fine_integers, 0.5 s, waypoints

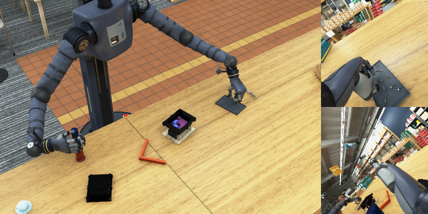R 402 -525 226, 20 98 9, 93 -22 29, 0, tips 65 95 80, 23 80 105, 5 84 111, -13 79 106, -32 68 91. L 709 288 30, -4 -17 -98, -97 25 0, 2, tips 18 -35 106, 18 -59 108, 6 -43 74, -10 -40 66, -21 -39 60. Base. Camera 1419 -1170 1415, -48 56 -67, 76 65 -1
40217,-52472,22605,-11569,-12703,-16198,0,6478,9532,8009,2281,8039,10528,455,8411,11101,-1321,7860,10574,-3190,6824,9124,70901,28847,3041,18405,-23676,1629,161,1754,-3466,10621,1842,-5910,10763,623,-4344,7440,-987,-4017,6583,-2105,-3934,5968,0,0,0

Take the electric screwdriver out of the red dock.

37399,-50799,19048,-11895,-11308,-16739,0,6440,9522,8034,2284,8042,10523,491,8426,11110,-1300,7786,10550,-3195,6834,9127,70925,28805,3062,18401,-23681,1624,142,1767,-3465,10639,1835,-5923,10770,614,-4347,7453,-987,-4013,6564,-2090,-3936,5981,2,-1,3
